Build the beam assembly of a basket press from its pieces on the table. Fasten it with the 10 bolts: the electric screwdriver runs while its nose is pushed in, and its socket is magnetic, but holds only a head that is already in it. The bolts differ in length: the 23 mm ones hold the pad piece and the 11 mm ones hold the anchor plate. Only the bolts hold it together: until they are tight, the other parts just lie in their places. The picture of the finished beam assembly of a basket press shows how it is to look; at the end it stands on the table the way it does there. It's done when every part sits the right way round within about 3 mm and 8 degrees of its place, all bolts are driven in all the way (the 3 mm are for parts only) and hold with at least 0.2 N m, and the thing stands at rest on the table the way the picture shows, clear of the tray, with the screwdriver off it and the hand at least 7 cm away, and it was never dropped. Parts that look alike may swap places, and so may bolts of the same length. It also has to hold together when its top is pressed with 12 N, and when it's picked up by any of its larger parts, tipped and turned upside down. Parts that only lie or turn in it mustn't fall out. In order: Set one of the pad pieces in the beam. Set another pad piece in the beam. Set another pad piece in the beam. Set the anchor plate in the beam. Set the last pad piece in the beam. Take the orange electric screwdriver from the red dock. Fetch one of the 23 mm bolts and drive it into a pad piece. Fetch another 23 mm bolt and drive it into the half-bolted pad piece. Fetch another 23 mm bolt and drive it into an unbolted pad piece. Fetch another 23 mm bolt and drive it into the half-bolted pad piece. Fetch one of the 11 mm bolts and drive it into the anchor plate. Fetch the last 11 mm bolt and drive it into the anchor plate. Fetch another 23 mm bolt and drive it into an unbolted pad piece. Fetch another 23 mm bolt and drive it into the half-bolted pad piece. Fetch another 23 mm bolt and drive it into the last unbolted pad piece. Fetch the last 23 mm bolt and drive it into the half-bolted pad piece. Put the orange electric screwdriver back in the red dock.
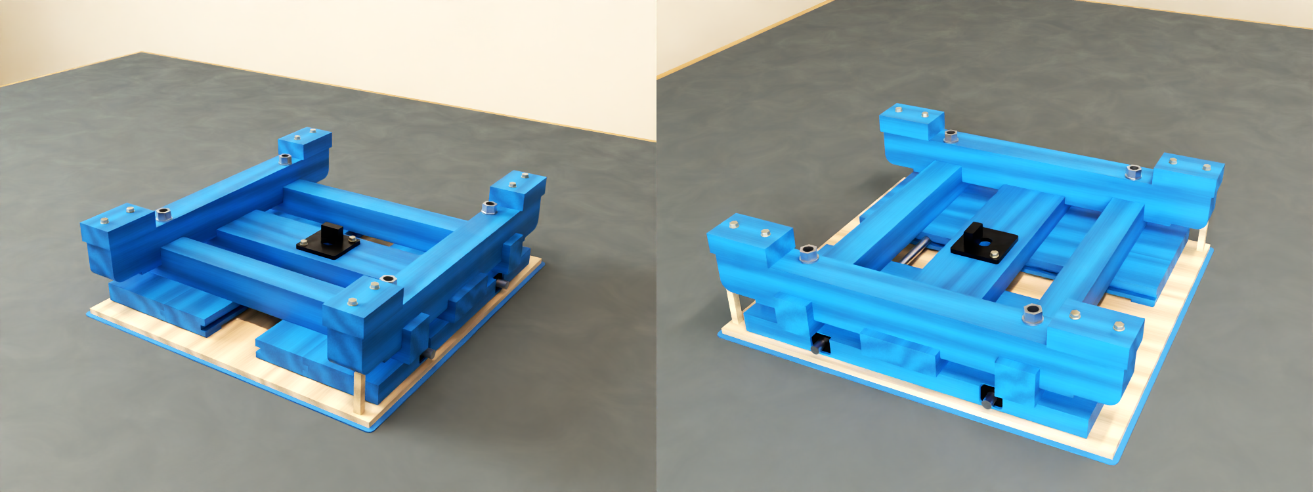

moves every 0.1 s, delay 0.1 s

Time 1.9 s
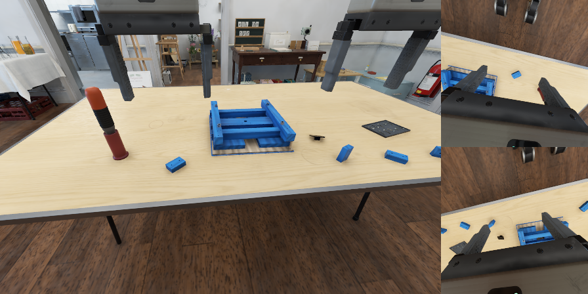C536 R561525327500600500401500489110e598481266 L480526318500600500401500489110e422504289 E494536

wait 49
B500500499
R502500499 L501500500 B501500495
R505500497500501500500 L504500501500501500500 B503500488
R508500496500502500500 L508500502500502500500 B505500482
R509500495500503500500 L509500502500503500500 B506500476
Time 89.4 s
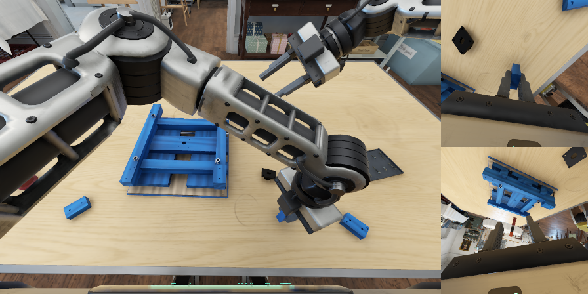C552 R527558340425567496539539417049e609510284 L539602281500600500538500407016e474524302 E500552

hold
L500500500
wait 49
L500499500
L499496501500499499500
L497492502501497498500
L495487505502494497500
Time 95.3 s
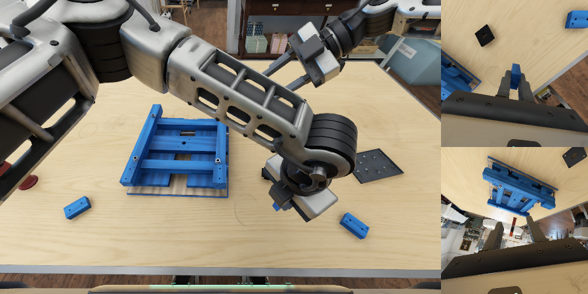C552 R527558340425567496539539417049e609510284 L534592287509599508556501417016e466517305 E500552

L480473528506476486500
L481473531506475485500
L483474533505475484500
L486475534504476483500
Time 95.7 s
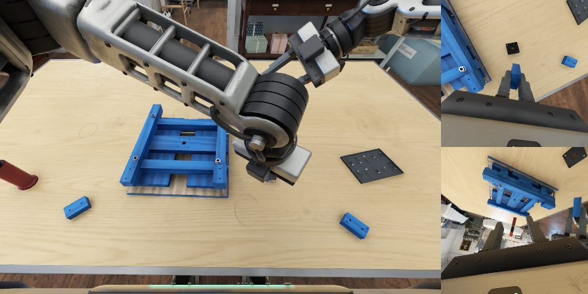C552 R527558340425567496539539417049e609510284 L525580299525594524582492443016e447510306 E500552

L488476535503477482500
L490478536502477480500e464503495
L492480537501478479500
L494481539500480479500
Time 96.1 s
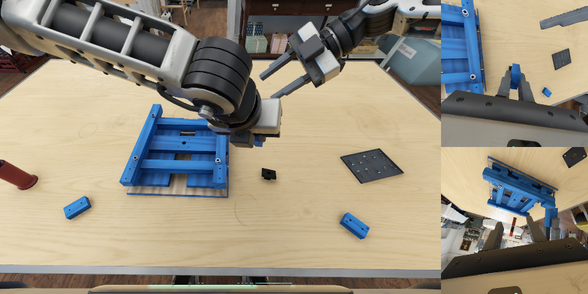C552 R527558340425567496539539417049e609510284 L520570315540583539591468474016e430509304 E500552

L496484539500481480500
L498488536499484482500e484516498
Re501502500 L501492531499487484500
L502497525500491488500
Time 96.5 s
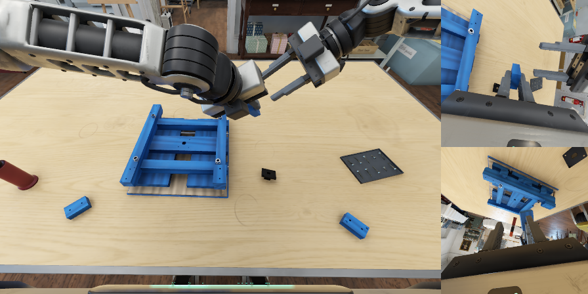C552 R527558340425567496539539417049e609510284 L518564332551570550582442498016e420516303 E500552

L502500519500494492500
L502502511500497496500
L502503505
L502502502
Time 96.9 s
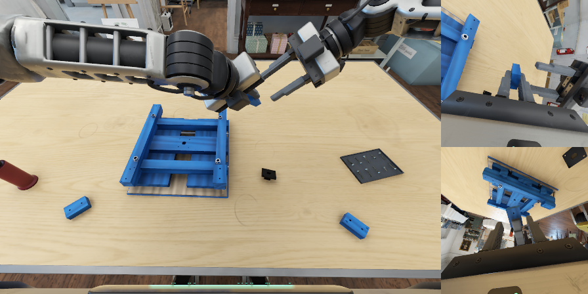C552 R527558340426567496539539417049e610510284 L519564338554565554575434504016e418522303 E500552

L501501501500500500500
hold
hold
hold
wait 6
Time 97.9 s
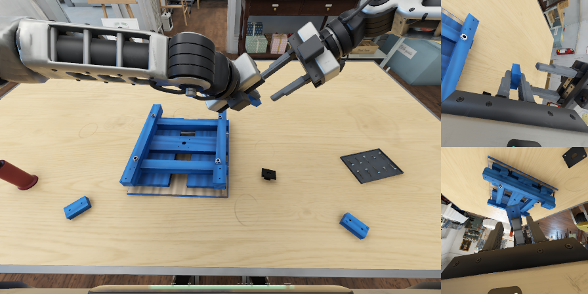C552 R527558340425567496539539417049e610510284 L520564339554565554575434504016e419522303 E500552

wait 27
R498502500
R495504500
R490508499
R487512499
R486512499
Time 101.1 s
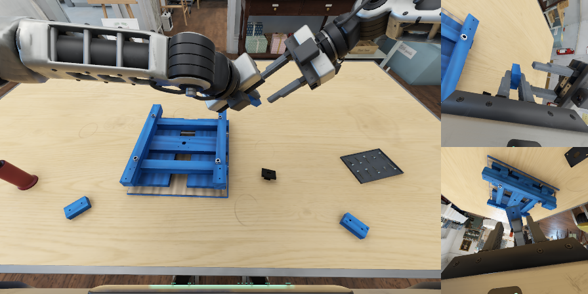C552 R525560340425567496539539416049e609511285 L520564339554565554575434504016e419522303 E500552

R488510499500500501500
R492507499
R495504500
R498502500
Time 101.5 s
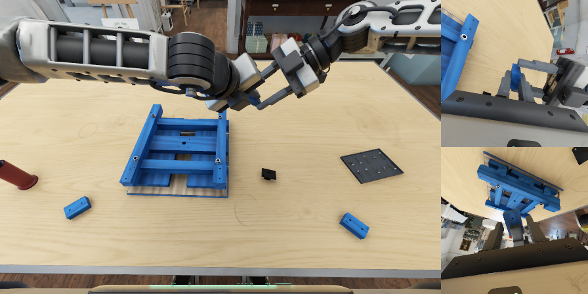C552 R520564339425566496539539416049e607512288 L520564339554565554575434504016e419522303 E500552

R500501500
R500501500500500500460
R500500500500500500460
R500500500500500500460
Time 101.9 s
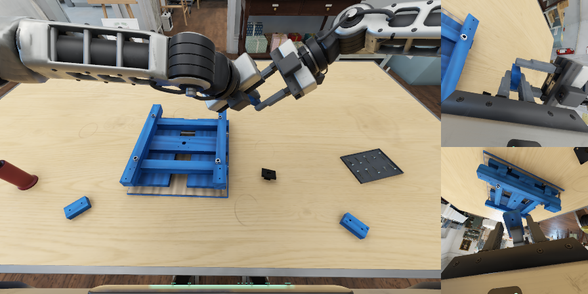C552 R519565339425566496539539417040e606513288 L520564339554565554575434504016e419522303 E500552

hold
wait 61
L499500500500500500516
hold
hold
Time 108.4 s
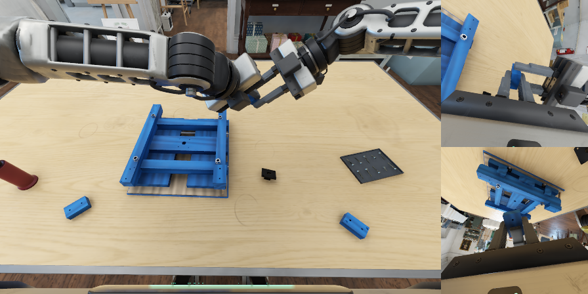C552 R519565339425566496539539416032e606513288 L520564339554564554575434504018e419522303 E500552

hold
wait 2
L500499499
L499497498
R500500501500500499500 L496495496e496494498
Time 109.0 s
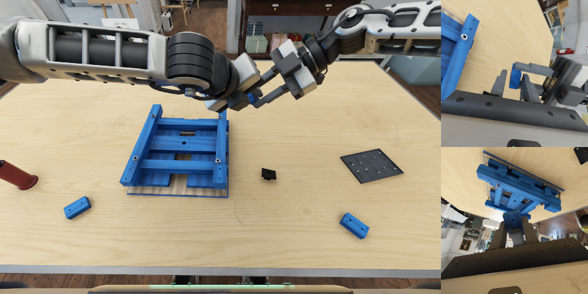C552 R519565339425566496539539417032e606513288 L519564339554565554575434504032e418522303 E500552

R498499503502498497500 L493492494
R495499506505496495500 L491489491
R493499510507493492500 L488486489
R491500514509490488500 L484485487500500501500
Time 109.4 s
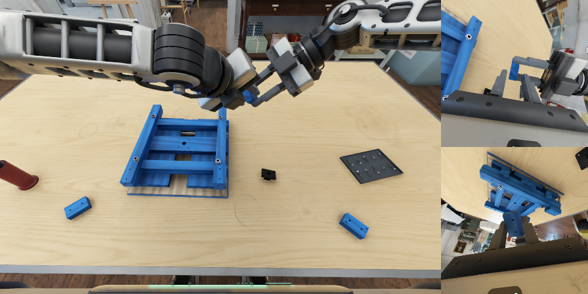C552 R518565341429570496545541420032e604511290 L516560335554564554575434504032e415520301 E500552

R488503518512486485500 L479488485499502504500
R487507521513483482500 L473493483499504507505e478484485
R486510523513482481500 L468499483498506509500
R485514524513480480500 L463505483497507512500
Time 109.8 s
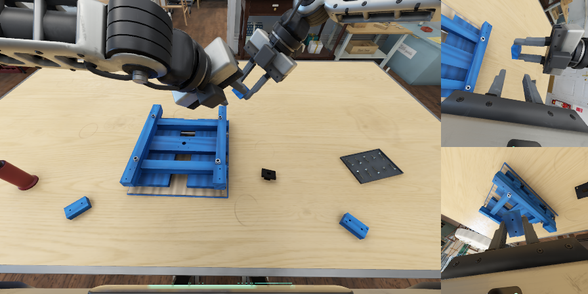C552 R512567349449586496571539441032e590506298 L506556328551569552580440502037e407514296 E500552

R486521523511479480500 L459511483497509514500
R486527522509479480500 L457515482497510516500
R487532522507480481500 L456517482496511517500e476498476
R488533521506482483500 L455518482495512517505
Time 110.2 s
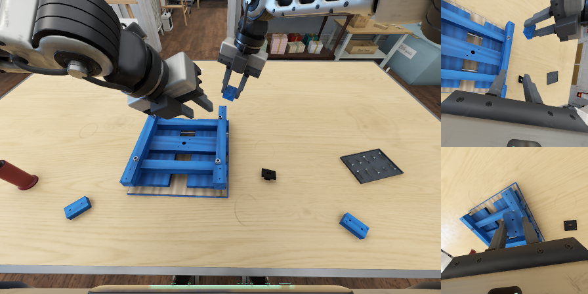C552 R506577360478598498594521474032e566507306 L487561320541581542591459492037e395513287 E500552

R490532517504485486500 L455519482495512516500
R493529513503488489500 L454520482494513515500
R495524508502492493500 L454521482493513515500e481506475
R497517505501496497500 L455520482493513515500
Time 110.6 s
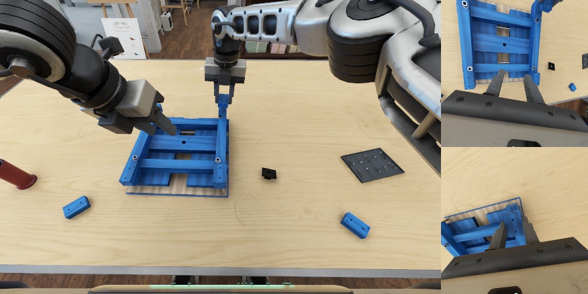C552 R503589366498600501600502494032e546519306 L468568312527592527595479475042e385514276 E500552

R499511502500498499500 L455520483493514514500
R500506501 L455521483492514513505
L455521482492514513500
L455521482491514513500
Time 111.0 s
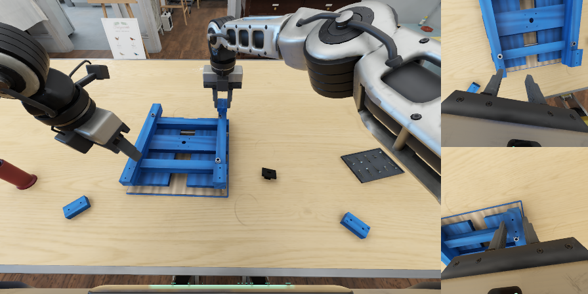C552 R501593367500600501600500498032e540524307 L447577304512598513590494458047e378518264 E500552

L455523482491514512500e491508478
R500500500 L455525482490514511500
L455525482490514510500
L456525483490514510504
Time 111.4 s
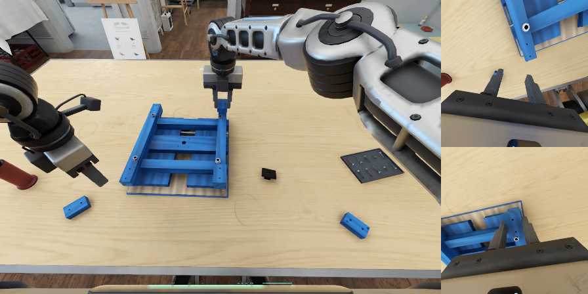C552 R501593367500600501600500498032e540525307 L427588295496600497579501439047e374523253 E500552

L461525485490512509500
L468524488492509507497
L475521492494507505500
L483517494496505503500
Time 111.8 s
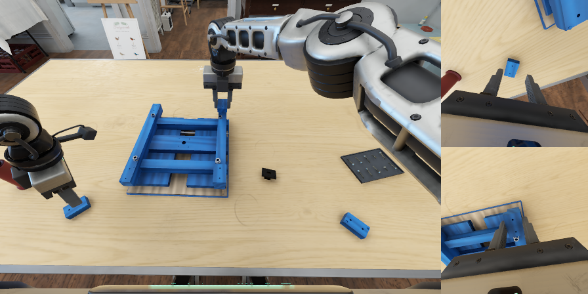C552 R501594367500600501600500498032e540525307 L411599289483598485568501427048e372527247 E500552

L491512497
L497507498499501501500
hold
hold
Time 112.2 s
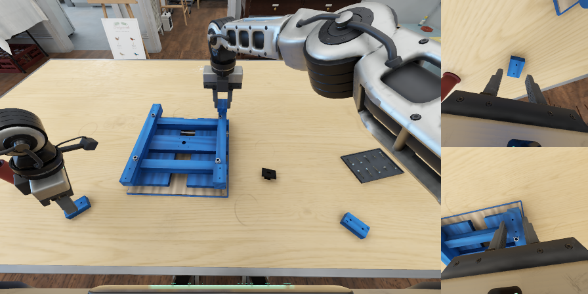C552 R501593367500600501600500498032e540525307 L407604288481597483565499424048e372528246 E500552

L500500501
hold
L500500500
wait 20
R500501500
R501502499
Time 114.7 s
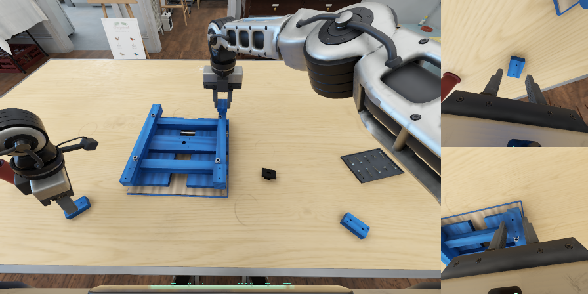C552 R501593367500600501600500498032e540525307 L407604288481597483565500424048e372528246 E500552

R501503499
R501503499
R500504499
R500503500
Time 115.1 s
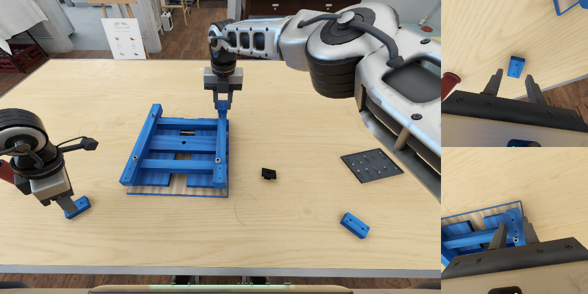C552 R502595367499600501600501498032e541525307 L407604288481597483565500424048e372528246 E500552

R500502500
R500502500
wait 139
R500502500500500499517
R500501500 L500502500
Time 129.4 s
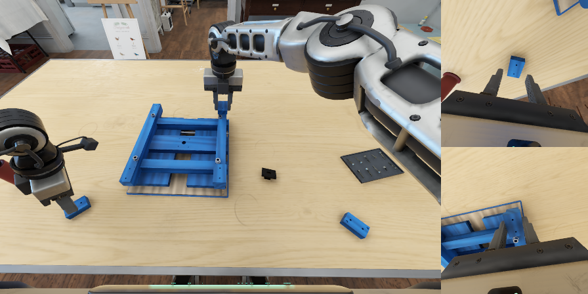C552 R502595367499600501600501498032e540525307 L407604288481597483565500424048e372528246 E500552

R501500499 L500506499
L499511499
R500499500 L498514499
R499497501 L498513499
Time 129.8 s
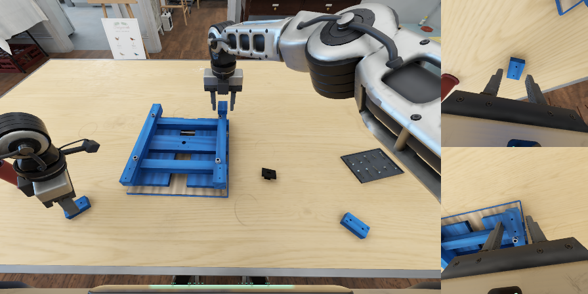C552 R502595367500600501600500498049e541525307 L407606288481597483565500424048e372529247 E500552

R500494500 L499511499
R501490498 L500508499
R503488496499501501500 L501505500
R507488490
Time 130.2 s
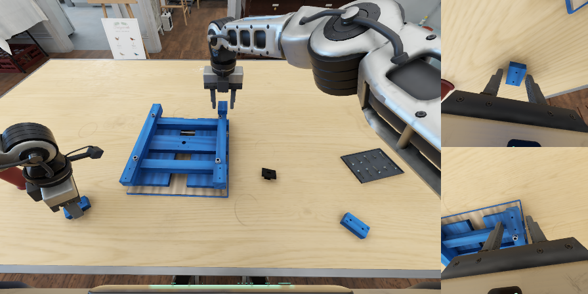C552 R502593366500600501600500498049e541523307 L407611287480597483565500424048e372529248 E500552

R511489484498502500505 L500500500501500500460
R515492478498503500500 L500500499501500500460
R518496472497503501500 L500500500500500500464
R521500466496504501500 L500500500
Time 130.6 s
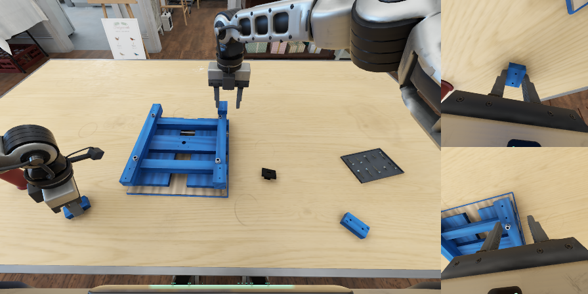C552 R506588360500600499600500495054e552514308 L407612287480597484565500424031e372529248 E500552

R522503463496505501500
R523505462496505500500
R524506461496504500504 L500499500
R525508461496504501500 L500495500
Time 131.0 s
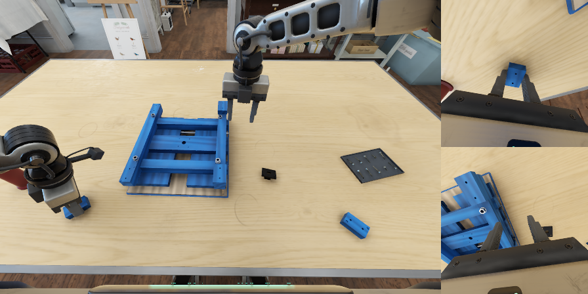C552 R516589344498600494599501488054e568506305 L407612287480597483565500424031e372529248 E500552

R525510462496505501500e535501490 L500490500
R524512463496505500500 L501488500
R523514464495504500500e532511490 L501489500
R519515469496503500500 L500493500
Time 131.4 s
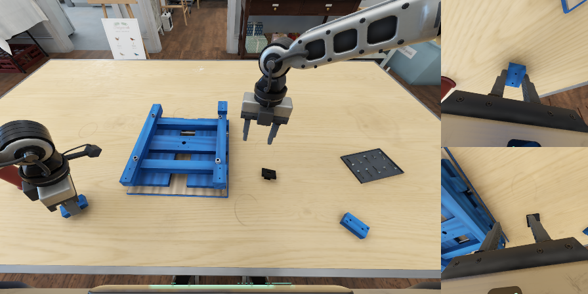C552 R527593327497599489598501481058e583505300 L407608287481597484565500424031e372529247 E500552

R517517474497503500500e522515493
R512517481498502500500e519518494
R508515487498502500500
R505511493
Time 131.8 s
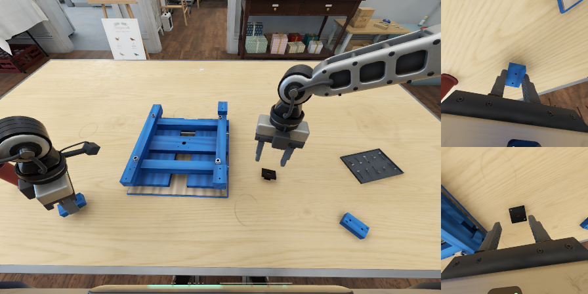C552 R535601315496599485597501476058e594512297 L407607287480597483565500424031e372529246 E500552

R502508497
hold
R500501499
hold
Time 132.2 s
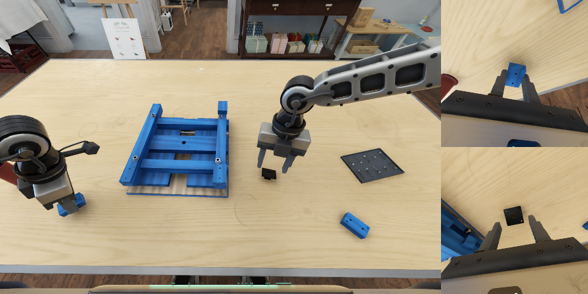C552 R536604313496599484597500475058e595513297 L407606287480597483565500424031e372529246 E500552

hold
hold
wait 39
L500497500500500499500
L501493501499500498500
